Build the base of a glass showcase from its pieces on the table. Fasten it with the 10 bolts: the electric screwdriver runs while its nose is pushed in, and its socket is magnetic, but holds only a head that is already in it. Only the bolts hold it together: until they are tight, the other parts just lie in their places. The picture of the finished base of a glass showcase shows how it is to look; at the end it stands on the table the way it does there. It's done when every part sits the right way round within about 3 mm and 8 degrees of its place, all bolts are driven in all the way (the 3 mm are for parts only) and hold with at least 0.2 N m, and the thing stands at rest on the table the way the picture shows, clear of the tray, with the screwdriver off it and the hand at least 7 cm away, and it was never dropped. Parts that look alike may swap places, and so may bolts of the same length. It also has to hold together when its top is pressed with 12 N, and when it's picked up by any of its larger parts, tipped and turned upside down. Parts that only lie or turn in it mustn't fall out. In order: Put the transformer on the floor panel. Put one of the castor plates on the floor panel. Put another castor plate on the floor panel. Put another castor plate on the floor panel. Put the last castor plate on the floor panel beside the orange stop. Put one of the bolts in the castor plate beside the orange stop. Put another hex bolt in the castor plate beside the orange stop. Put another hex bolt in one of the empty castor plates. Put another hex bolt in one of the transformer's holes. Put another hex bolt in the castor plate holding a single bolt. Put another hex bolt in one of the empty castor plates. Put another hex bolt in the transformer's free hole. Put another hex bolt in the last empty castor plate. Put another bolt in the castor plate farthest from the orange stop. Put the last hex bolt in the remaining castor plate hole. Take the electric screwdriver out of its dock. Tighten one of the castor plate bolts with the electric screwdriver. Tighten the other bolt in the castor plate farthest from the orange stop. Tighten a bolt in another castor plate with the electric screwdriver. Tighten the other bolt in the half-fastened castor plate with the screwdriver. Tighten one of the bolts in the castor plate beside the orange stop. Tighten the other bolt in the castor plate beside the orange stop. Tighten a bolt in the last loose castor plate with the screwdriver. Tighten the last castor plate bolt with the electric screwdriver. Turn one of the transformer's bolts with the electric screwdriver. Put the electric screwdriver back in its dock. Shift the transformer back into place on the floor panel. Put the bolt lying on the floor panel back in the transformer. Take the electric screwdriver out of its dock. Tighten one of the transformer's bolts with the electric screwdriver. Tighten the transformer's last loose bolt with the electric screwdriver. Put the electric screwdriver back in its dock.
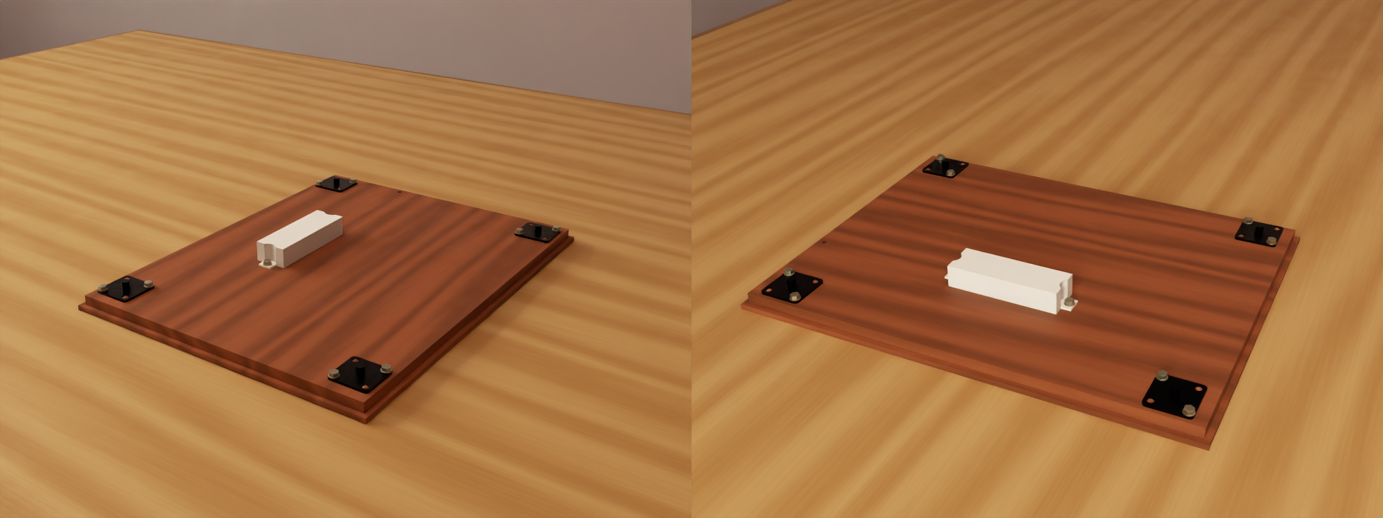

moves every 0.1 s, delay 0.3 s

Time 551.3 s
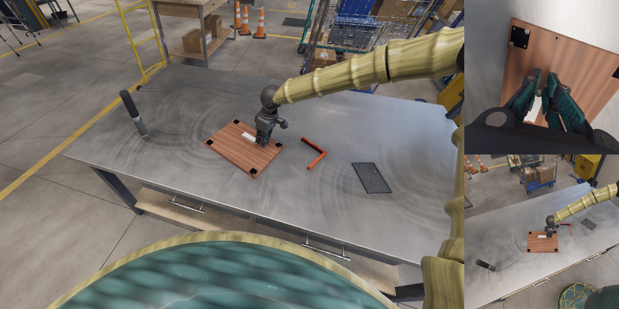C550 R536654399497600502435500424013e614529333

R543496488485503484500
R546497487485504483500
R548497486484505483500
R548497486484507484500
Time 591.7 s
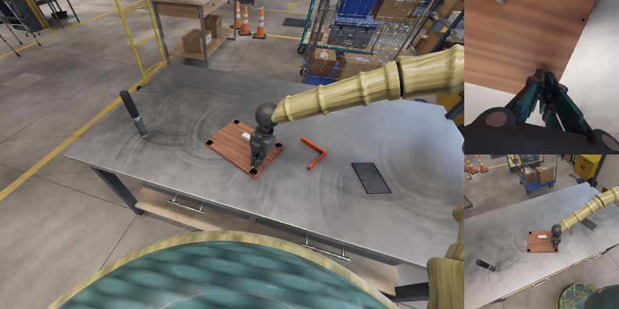C550 R527657371493600493576500435005e623535331

hold
R500503500500500500500
hold
hold
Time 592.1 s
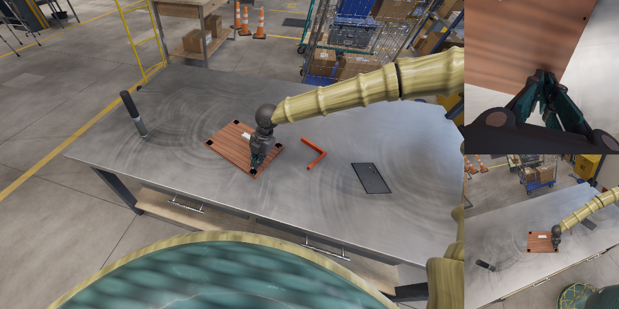C550 R527658371493599493576500435005e623536331

hold
R499503500
hold
hold
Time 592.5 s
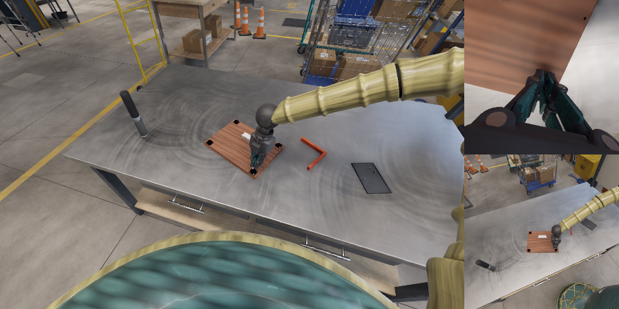C550 R527658371493599492576500435005e623536331

hold
hold
hold
hold
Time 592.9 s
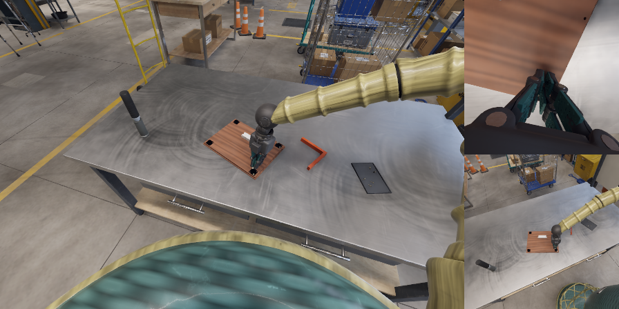C550 R527658371493599492576500435005e623536331

hold
hold
hold
hold
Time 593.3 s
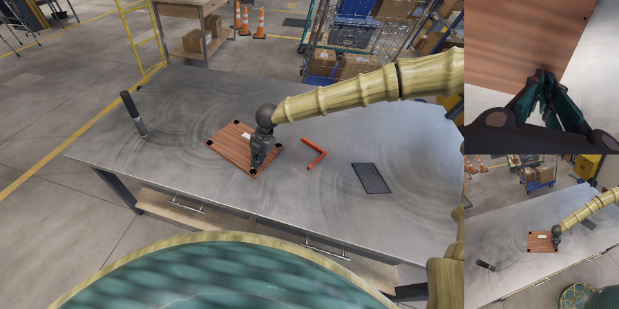C550 R527658371493599492576500435005e623536331

hold
hold
hold
hold
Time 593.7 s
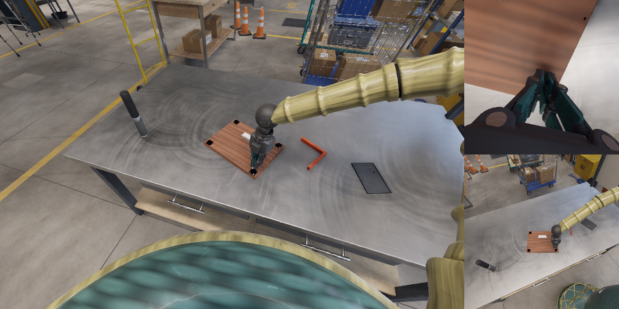C550 R527658371493599492576500435005e623536331

hold
hold
hold
hold
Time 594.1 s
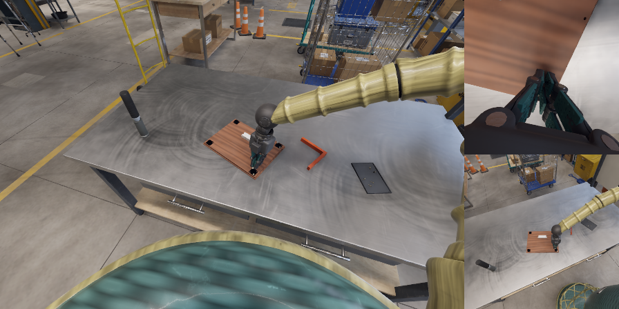C550 R527658371493599492576500435005e623536331

hold
hold
hold
hold
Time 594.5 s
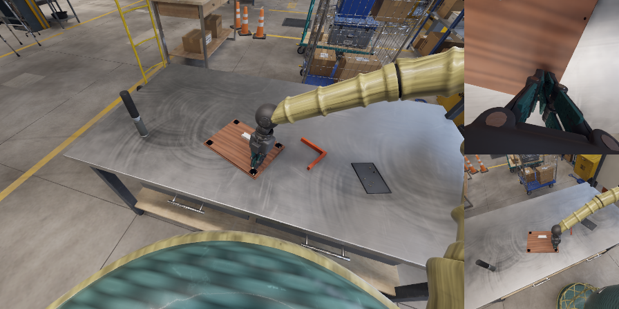C550 R527658371493599492576500435005e623536331

hold
hold
hold
hold
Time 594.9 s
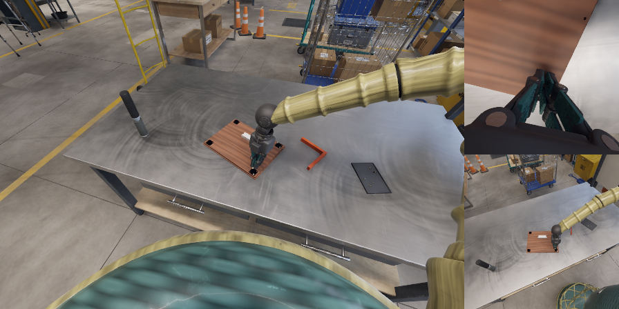C550 R527658371493599492576500435005e623536331

hold
hold
hold
hold
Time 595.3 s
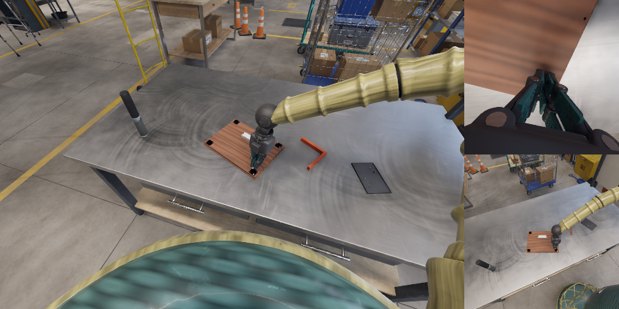C550 R527658371493599492576500435005e623536331

hold
R499503501
hold
hold
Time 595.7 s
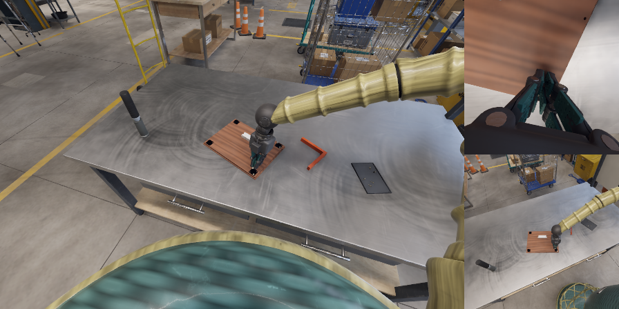C550 R527658371493599492576500435005e623536331

R499503501
hold
hold
R499503501
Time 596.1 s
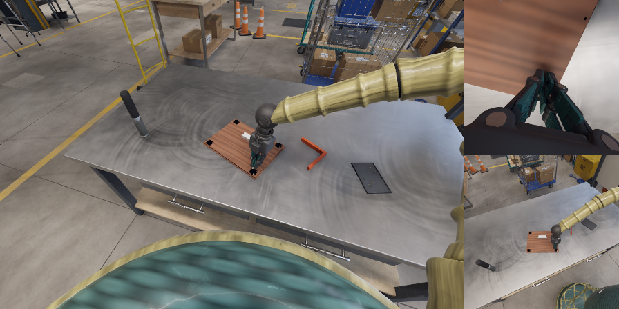C550 R527658371493599492576500435005e623536331

hold
hold
hold
hold
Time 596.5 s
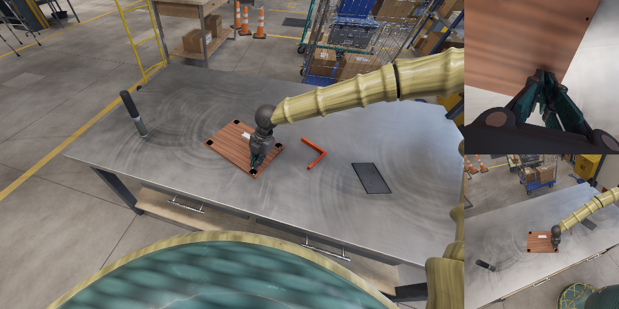C550 R527659371493599492576500435005e622536331

hold
hold
hold
hold
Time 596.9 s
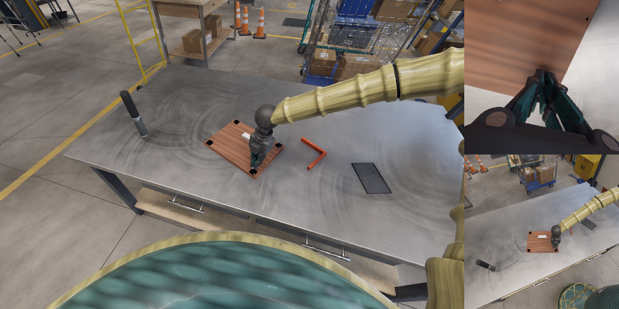C550 R527659371493599493576500435005e622536331

hold
hold
hold
hold
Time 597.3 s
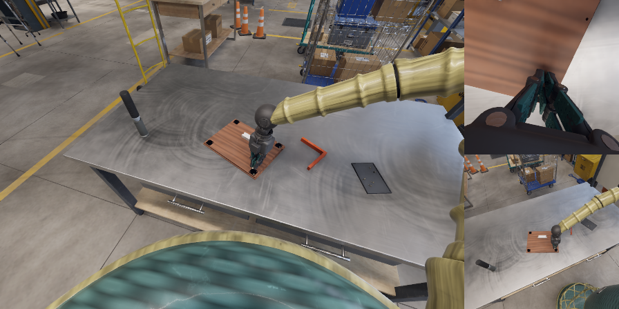C550 R527659371493599493576500435005e622536331

hold
hold
hold
hold
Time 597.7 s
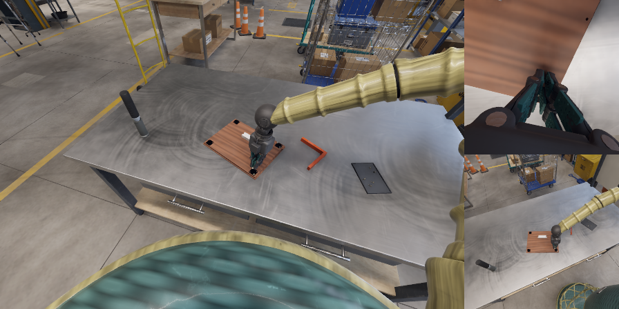C550 R527659371493599493576500435005e622536331

hold
hold
hold
hold
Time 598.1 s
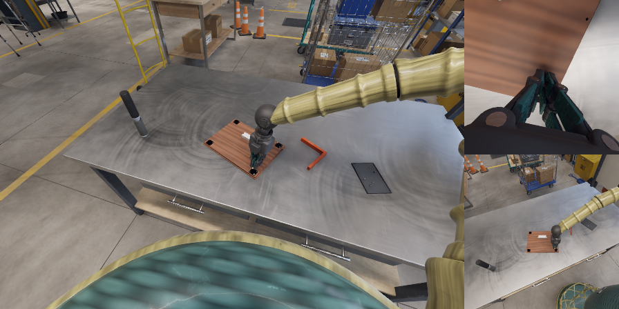C550 R527659371493599493576500435005e622536331

hold
hold
hold
hold
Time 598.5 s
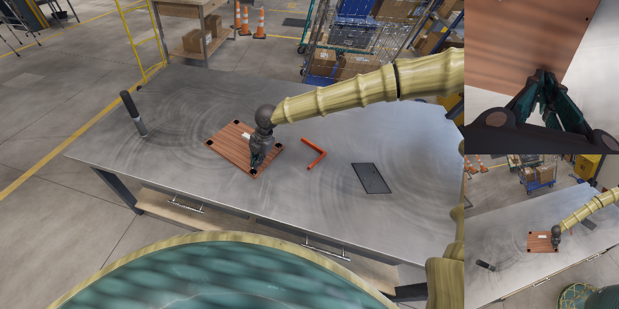C550 R527659371493599493576500435005e622536331

hold
hold
hold
hold
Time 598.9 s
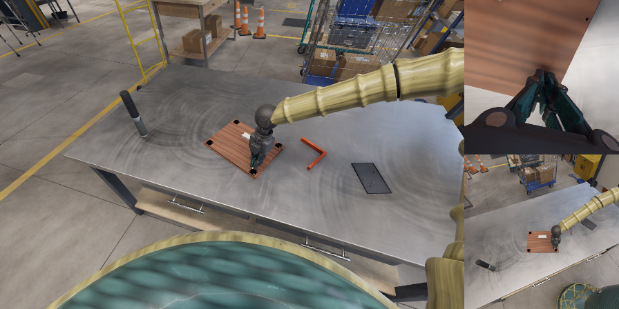C550 R527659371493599493576500435005e622536331

R500500500500500500514
R500500500500500500507
hold
hold
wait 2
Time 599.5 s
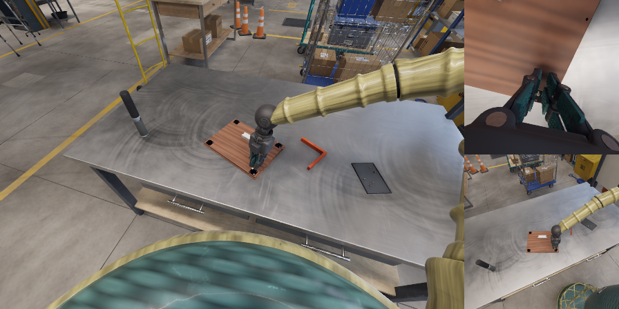C550 R527659371493599493576500435013e622536331

hold
hold
hold
hold
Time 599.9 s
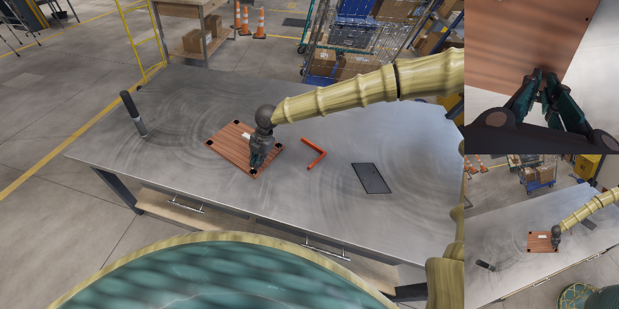C550 R527659371493599493576500435013e622536331

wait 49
R499499500
R500497500
R502492500500501500500
R505485499501503499500
R512482499502506498503
R522483499504511496500
R533488498505517494496
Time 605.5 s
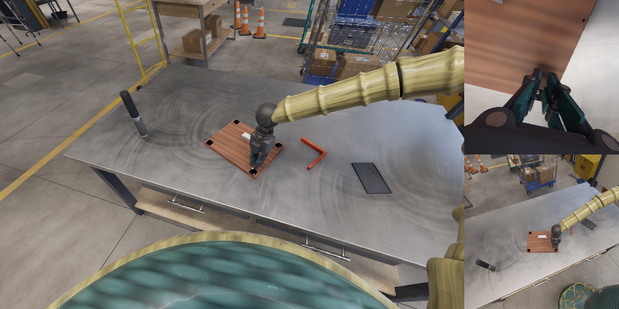C550 R528656371493600493575500434013e623536331

R542493497506522492500
R546497496506526490500
R547497497505527488500
R546497497504527487500
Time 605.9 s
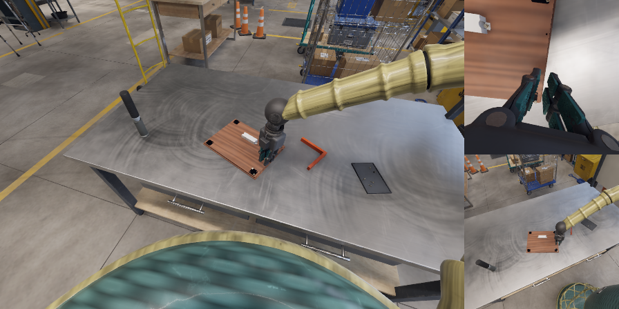C550 R539650370499600500560500420011e627527324

R546497496503528487500
R546498495502528486500
R546499496501528486500
R545499497499528486500
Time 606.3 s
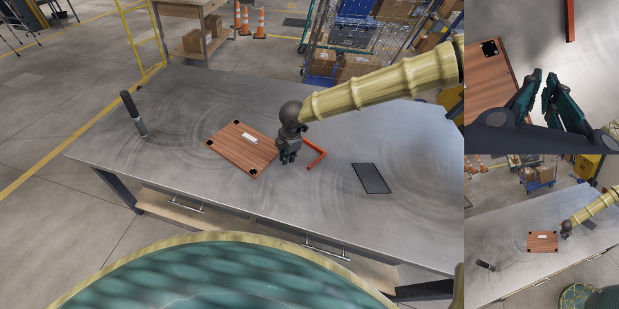C550 R559649369517598504524500403012e629518318

R545499497498528487500
R544499499497527487500
R545498500495528487500
R544498501493528487500
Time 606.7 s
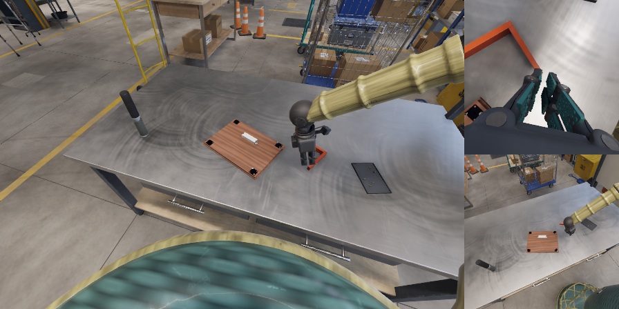C550 R579648367535593493482500402012e628513316

R544498501492528488500
R544498501492527489500
R544499503491527490500
R545499504490527491500
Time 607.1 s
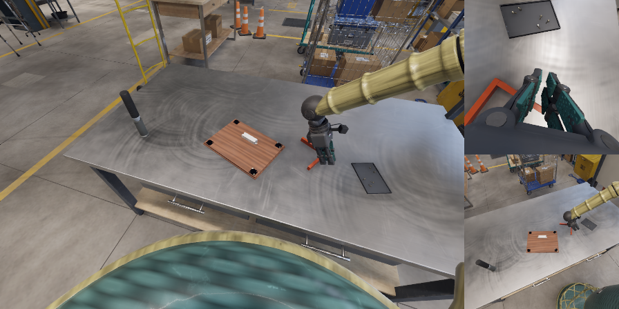C550 R598647367544585470444499417012e627514317

R545500504489528493500
R546500503488528494500
R546501503488527495500
R545503503488526496500
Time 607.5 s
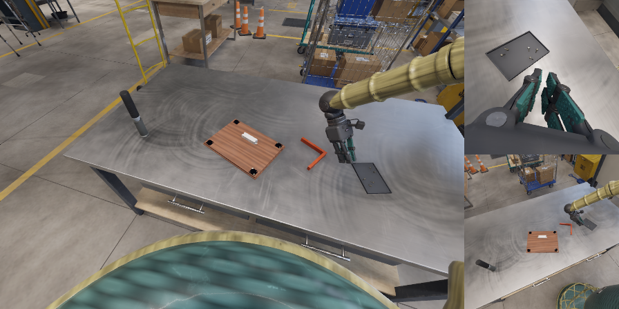C550 R618647369536573442415499447012e628520320

R543506503488524497500
R537511502490521498500
R527514502492515499500
R517513501495510500500
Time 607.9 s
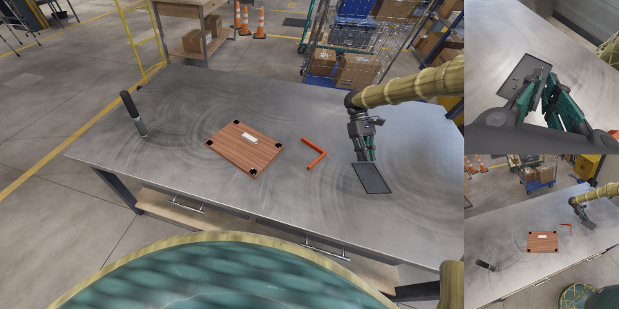C550 R638647370511559420401499485012e633534323

R508509500498505500500
R503504499
hold
hold
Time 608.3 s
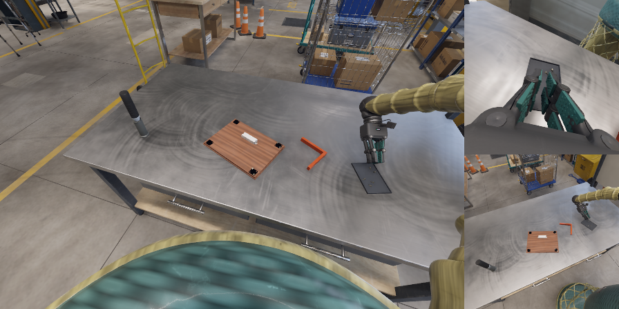C550 R649653371494550414400499507012e636550326

hold
hold
hold
hold
hold
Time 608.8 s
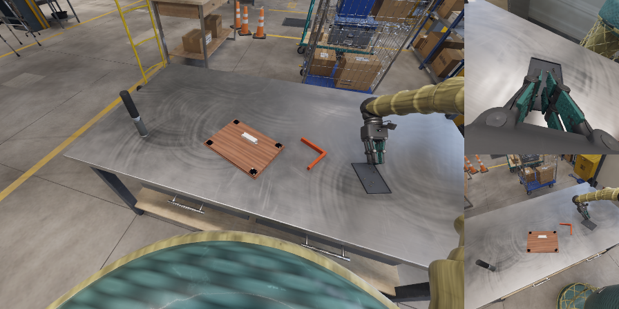C550 R649654371494550414400499507012e636551326

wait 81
R500500500
R500501499499500500500
R499502498
R499504497
R499505496
R499506497500500499500
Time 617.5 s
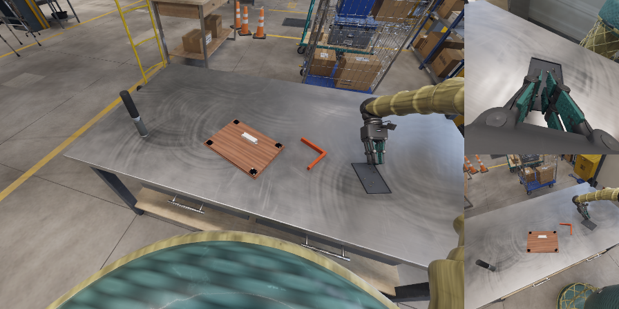C550 R649654371494550413400499507012e636552326

R499506498
R499505499
R499503499
R499502500
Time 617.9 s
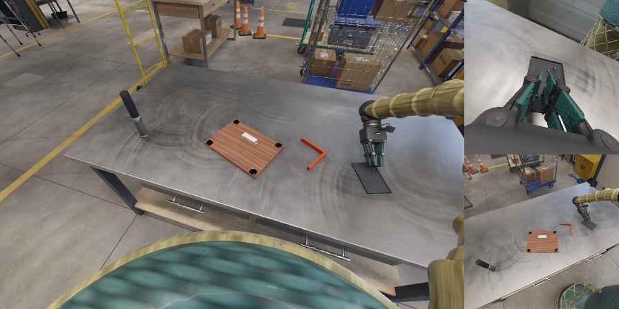C550 R649656369494550413400500507012e636553326

hold
hold
hold
hold
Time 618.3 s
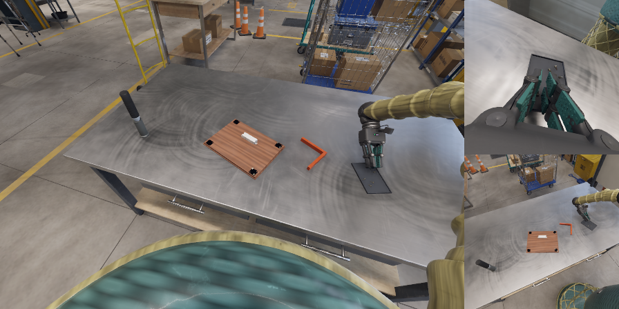C550 R649658369494550413400500507012e636554327

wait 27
R499500500500500500488
hold
hold
R500499499
hold
hold
hold
hold
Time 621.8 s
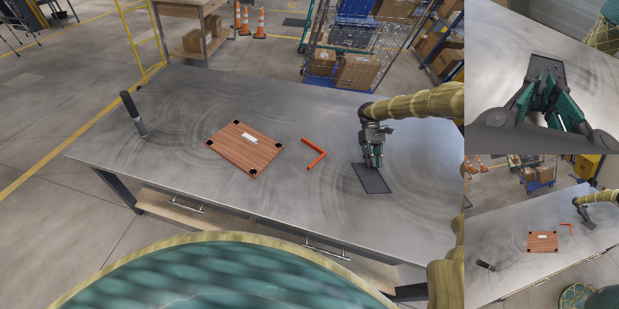C550 R649658369494550413400500507012e636554327

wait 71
R499498500
R500496500
R500492500
R500485500e499488498
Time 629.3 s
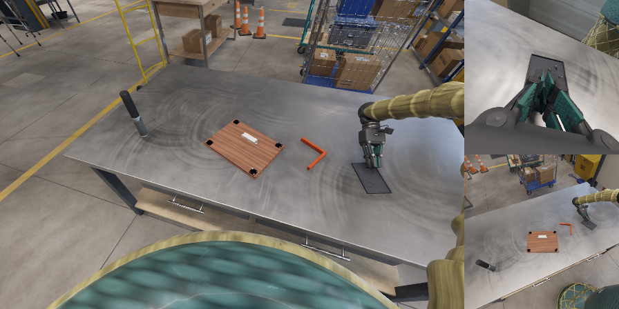C550 R649658369494550413400500507006e636554327

R497479501501500500500
R491476504502499500500
R483480507503497500500
R472487513506495500500
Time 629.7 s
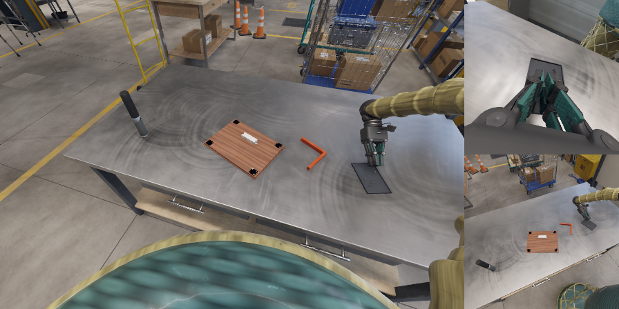C550 R649654369494550413400500507006e636551326

R462494517508493500500
R455497519510492500500
R452498521511492500500
R452498522511492501500e479482507
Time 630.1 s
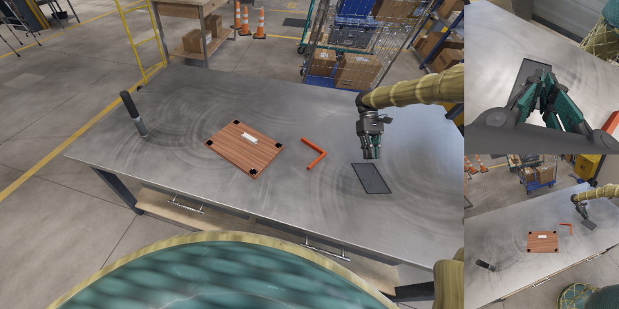C550 R640647373499556417400500501006e634543325

R452499521511491502500
R452499521512491502500
R453500521512491502500
R452500521511491503500
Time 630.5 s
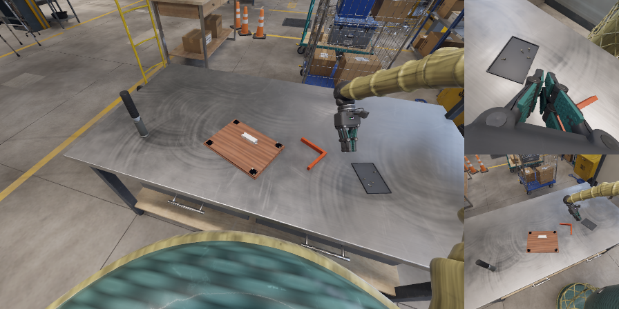C550 R619646382509568427401500488006e626535329

R451500521511491504500
R451499521511491504500
R452499521511491504500e478491507
R452499522511491504500
